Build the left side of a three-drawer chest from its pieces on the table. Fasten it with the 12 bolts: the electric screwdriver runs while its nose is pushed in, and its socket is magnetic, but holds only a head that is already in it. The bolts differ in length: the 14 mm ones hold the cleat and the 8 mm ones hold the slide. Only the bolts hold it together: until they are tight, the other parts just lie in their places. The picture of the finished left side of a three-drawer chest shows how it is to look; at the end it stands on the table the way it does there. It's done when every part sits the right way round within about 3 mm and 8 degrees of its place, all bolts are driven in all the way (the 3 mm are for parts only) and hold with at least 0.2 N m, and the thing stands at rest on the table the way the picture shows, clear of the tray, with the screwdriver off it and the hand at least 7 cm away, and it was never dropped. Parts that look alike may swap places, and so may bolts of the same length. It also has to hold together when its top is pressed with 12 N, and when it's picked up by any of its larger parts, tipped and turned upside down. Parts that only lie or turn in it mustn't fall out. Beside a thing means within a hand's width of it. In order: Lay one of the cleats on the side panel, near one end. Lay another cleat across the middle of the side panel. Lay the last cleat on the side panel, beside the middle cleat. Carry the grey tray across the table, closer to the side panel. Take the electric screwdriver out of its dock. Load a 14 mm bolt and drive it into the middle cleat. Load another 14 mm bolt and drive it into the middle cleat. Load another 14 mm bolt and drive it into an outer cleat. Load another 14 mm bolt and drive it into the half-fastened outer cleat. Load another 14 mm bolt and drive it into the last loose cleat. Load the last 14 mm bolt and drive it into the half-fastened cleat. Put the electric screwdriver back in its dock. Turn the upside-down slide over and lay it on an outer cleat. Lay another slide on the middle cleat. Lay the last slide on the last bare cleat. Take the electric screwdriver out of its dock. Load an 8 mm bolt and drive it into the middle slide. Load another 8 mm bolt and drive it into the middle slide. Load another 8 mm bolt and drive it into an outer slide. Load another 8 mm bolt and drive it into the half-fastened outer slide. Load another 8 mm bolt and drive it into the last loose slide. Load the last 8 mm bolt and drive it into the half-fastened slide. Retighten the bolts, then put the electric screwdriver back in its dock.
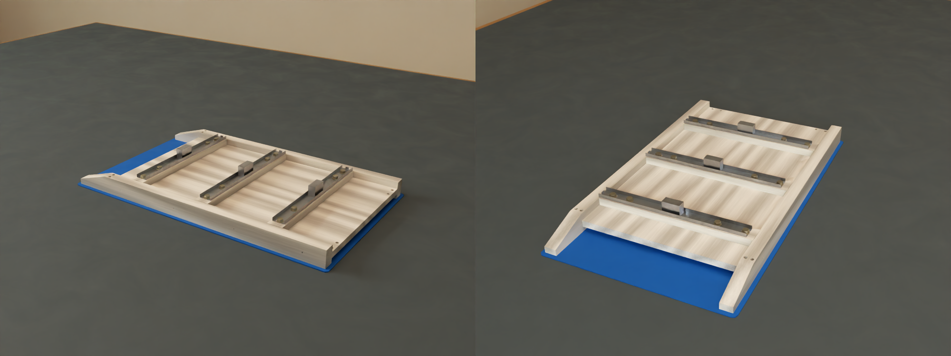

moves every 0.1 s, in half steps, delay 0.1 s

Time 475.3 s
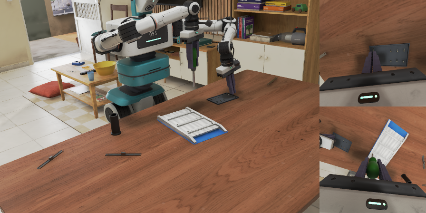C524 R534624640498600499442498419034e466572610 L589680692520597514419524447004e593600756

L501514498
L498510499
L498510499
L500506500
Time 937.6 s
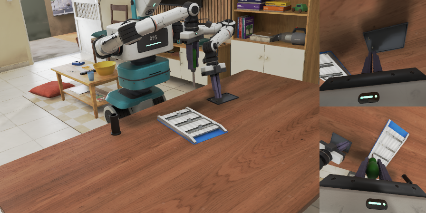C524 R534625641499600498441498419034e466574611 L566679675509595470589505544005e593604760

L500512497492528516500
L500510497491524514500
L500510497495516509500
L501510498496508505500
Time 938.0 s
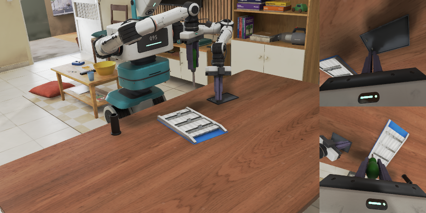C524 R534625641499600498441498419034e466574611 L567681675492593465595517526005e592605768

L500510500499502502500
L500508500
L500506500
L500506500
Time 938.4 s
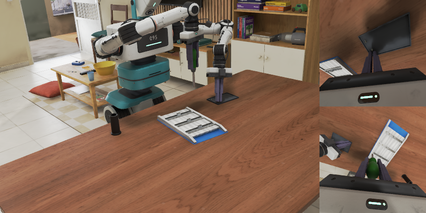C524 R534625641499600498441498419034e466574611 L567683675490593465595519524005e591606769

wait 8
L500500500
L500498500
L502498501501500496500
L502500501501500493500
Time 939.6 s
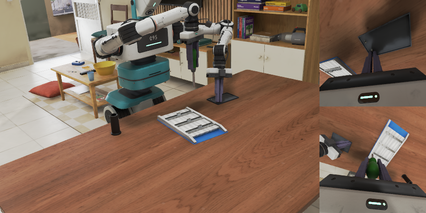C524 R534625641499600498441498419034e466574611 L567684675491593465595519524005e591606768

L500500500502500491500
L498502499503500490500
L500502500503500490500
L502502501503500490500
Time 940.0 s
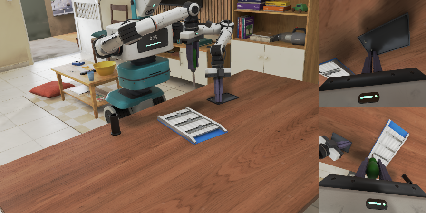C524 R534625641499600498441498419034e466574611 L567684675497594466596512524005e592606766

L503500500503500490500
L503500500502500491500
L500500500501500493500
L499500502501500496500
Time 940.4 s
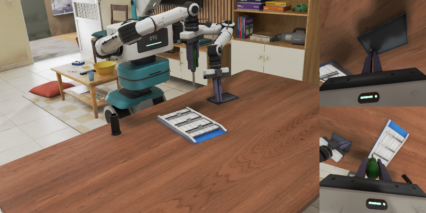C524 R534625641499600498441498419034e466574611 L567684675504595468597505525005e592606763

L499500504501500498500
L499500507501500498500
L500500510
L498500509
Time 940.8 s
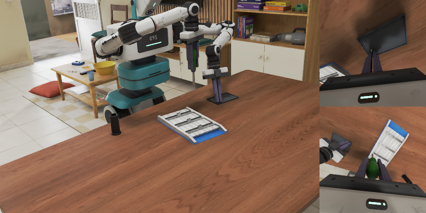C524 R534625641499600498441498419034e466574611 L567684676506595469597502525005e593606763

L498500506503500500500
L499500504507500501500
L499500502513500503500
L500502500516500506500
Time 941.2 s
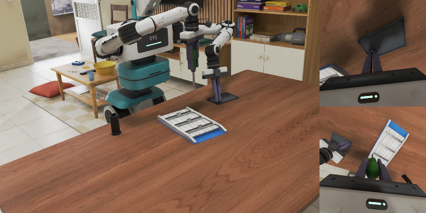C524 R534625641499600498441498419034e466574611 L567684677506596471597501525005e593606762

L500504500521500507500e506488455
L499504502523500506500
L497500500523500506500
L499500502520500504500
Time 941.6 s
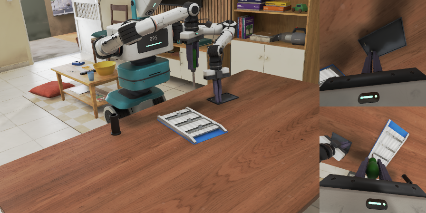C524 R534625641499600498441498419034e466574612 L567685677502599486597502525005e594604753

L500500500514500501500
L500500500509500502500
L500500503504500501500
L500500503502500501500
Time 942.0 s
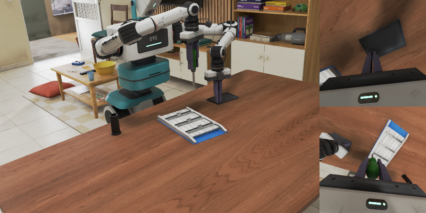C524 R534625641499600498441498419034e466574612 L566684677499600498597501525005e594604746

L499502502
L500504500
hold
hold
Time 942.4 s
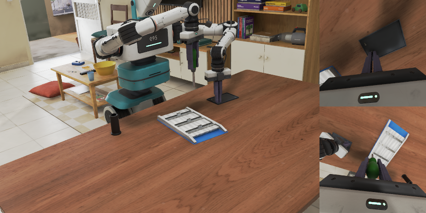C524 R534625641499600498441498419034e466574612 L566685678499600499597502525005e594604746

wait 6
L500500500500500500497
hold
hold
L500500500500500500508
hold
L500502500500500500497
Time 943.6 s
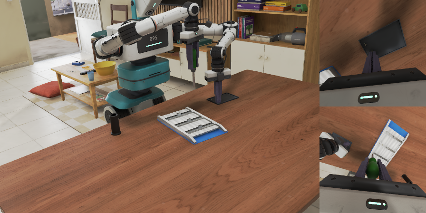C524 R534625641499600498441498419034e466574611 L566685678499600499597502525002e594604746

hold
hold
L500500500500500500508
hold
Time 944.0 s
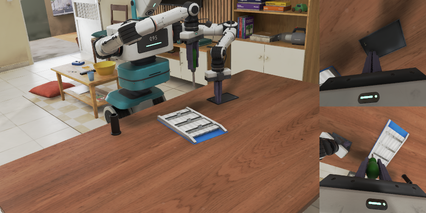C524 R534625641499600498441498419034e466574612 L566685678498600499597502525002e594604746

hold
L500500500500500500508
hold
hold
L500500500500500500508
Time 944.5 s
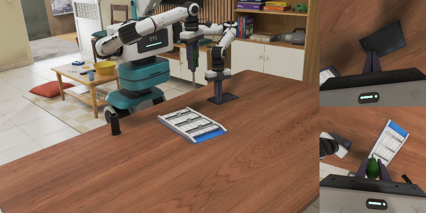C524 R534625641499600498441498419034e466574612 L566685678498600499597502525002e594604746

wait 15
L500500500500500500490
R503498503 L500494500
R509496508 L500484500
R520496517 L500464500498498499500
R530496527 L498444499497494500500
R537504533 L495446493492480509500
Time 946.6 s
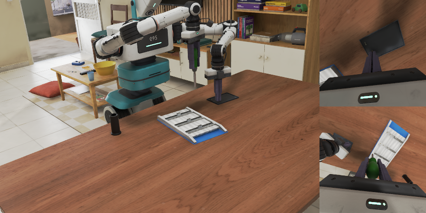C524 R536625643499600498441498419034e468574613 L566681678499600498597502526002e594602747

R540518536 L489462488485462518500
R534530528 L486478486480450525500
R520536517 L487486484478448526500e496504559
R508532506501500498500 L487490484481448529500
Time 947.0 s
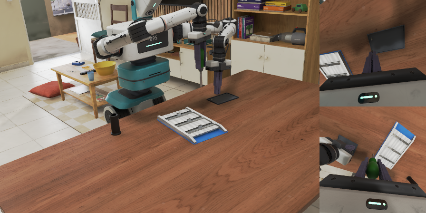C524 R544628650498600498441498419034e476575620 L564672676489598486586516549002e594601755

R502522501 L486492486485450531500
R500510500 L486492486485452534500
L489490485488452537500
L487488487489454538500
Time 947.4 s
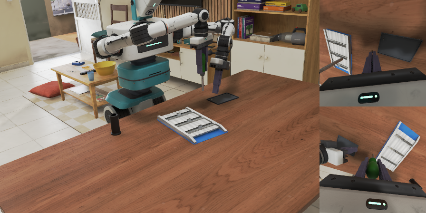C524 R545634651499600499441498419034e477578619 L561670672476591467555541573002e592603766

L486486486491454539500
L486486486493456543500
L486486486494460545500
L489486485496462546500
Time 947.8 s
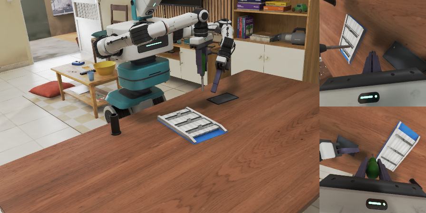C524 R545634651499600499441498419034e477578619 L559667670465581453517555582002e589605775

L489486485496462549500
L487486487498464550500
L489486488499466551500
L489486488501470552500
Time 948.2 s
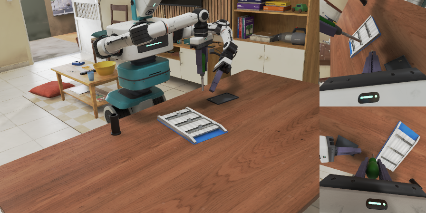C524 R545634651499600499441498419034e477578619 L556665666455565439472555579002e587607781

L489486488501474555500
L488484490503476557500
L488484490504478558500e498510499
L483490480505482553500
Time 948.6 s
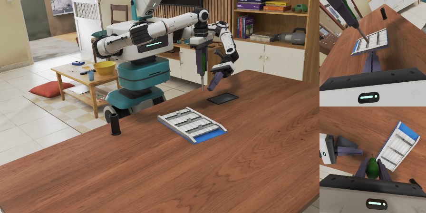C524 R545634651499600499441498419034e477578619 L553661664446543427433531568002e586610783

L476502470503486547500e502540478
L469512462502492533500
L466520459500496518500e500554469
L472520464501498508500
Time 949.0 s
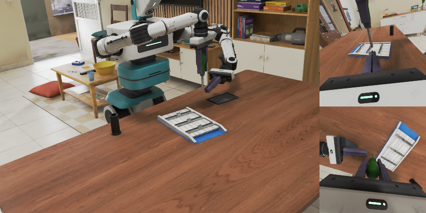C524 R545634651499600499441498419034e477577619 L548661658442525422420503560002e586617778

L481518476e496532483
L489508488
hold
L500500500
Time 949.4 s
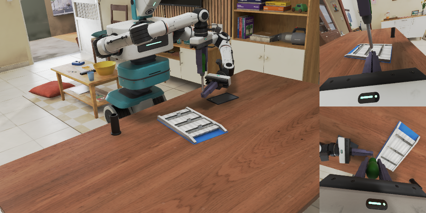C524 R545634651499600499441498419034e477577619 L544665652442523422420500560002e586624774

hold
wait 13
R500502500
R498508499
R498510499
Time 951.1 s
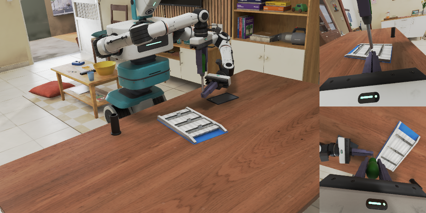C524 R545634651499600499441498419034e477577619 L544665652442523422420500560002e586624774

R497512500
R500510500
R501504498
R501502498
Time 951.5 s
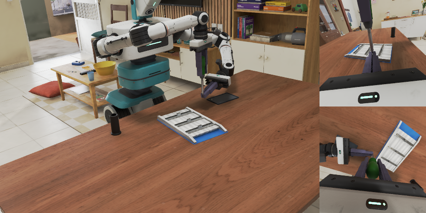C524 R545637650499600499441498419034e476579618 L544665652442523422420500560002e586624774

R501500498
R501500498
R502500501
R500500503
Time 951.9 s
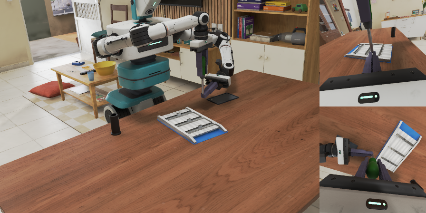C524 R545637650499600499441499419034e477579618 L544665652442524422420500560002e586624774

R499500504
R497500503
R497500500
hold
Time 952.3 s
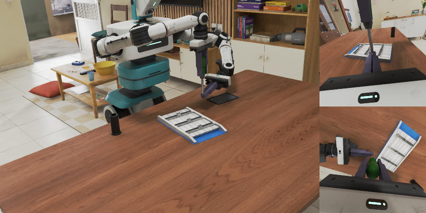C524 R545637651499600498441498419034e477579618 L544665652442524422420500560002e586624774

R496500499
R497500497
R500500497
R503500497
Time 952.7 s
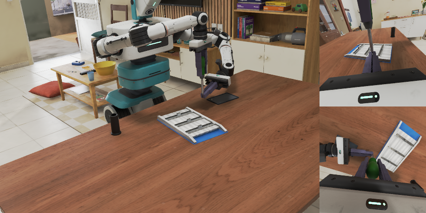C524 R545637650500600499441499419034e476579617 L544665652442524422420500560002e586624774

R504502498
R503502500
R499502502
R499506502
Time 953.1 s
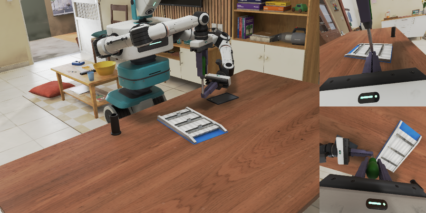C524 R545637650499600499441499419034e477579618 L544665652442524422420500560002e586624774

R497510500
R498510499
R498508499 L500494500
hold
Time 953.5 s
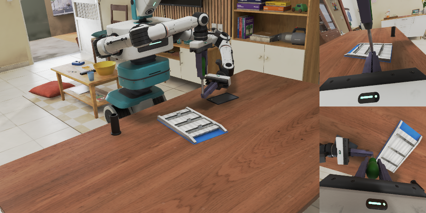C524 R545638650499600499441499419034e476579618 L544665652442524422420500560002e586624774

hold
R500500500
R500494500
hold
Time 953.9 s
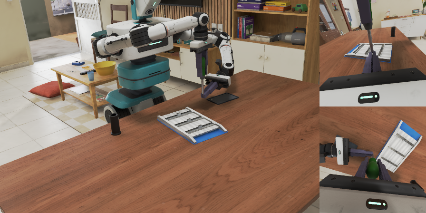C524 R545638650499600499441499419034e476579618 L544665652442524422420500560002e586624774

R499498502
hold
R500500500
hold
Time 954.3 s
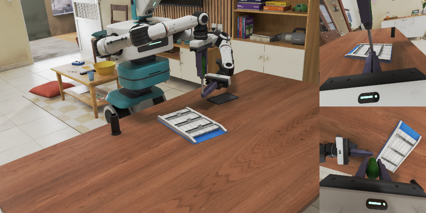C524 R545637650499600499441498419034e477579618 L544665652442523422420500560002e586624774

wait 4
L500500500500500500515
L500500500500500500509
hold
hold
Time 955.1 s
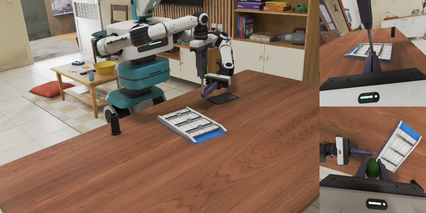C524 R545637650499600499441498419034e477579618 L544665652442524422420500560012e586624774

hold
hold
hold
R500490500
R500480503
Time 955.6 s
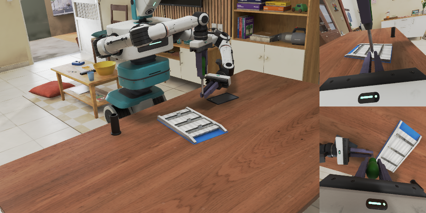C524 R545638650499600499441498419034e477579618 L544665652442524422420500560011e586624774

R499474502
R500474500
R500484497
R500494500
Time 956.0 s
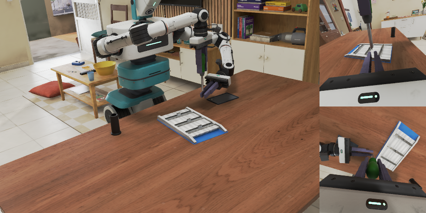C524 R545633650499600499441498419034e476577619 L544665652442524422420500560011e586624774

hold
hold
hold
hold
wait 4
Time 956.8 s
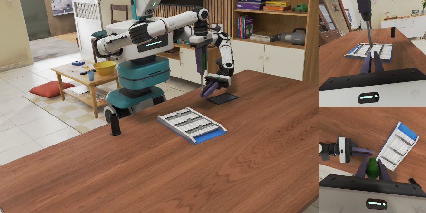C524 R545632650499600499441498419034e477577619 L544665652442524422420500560011e586624774

hold
hold
hold
hold
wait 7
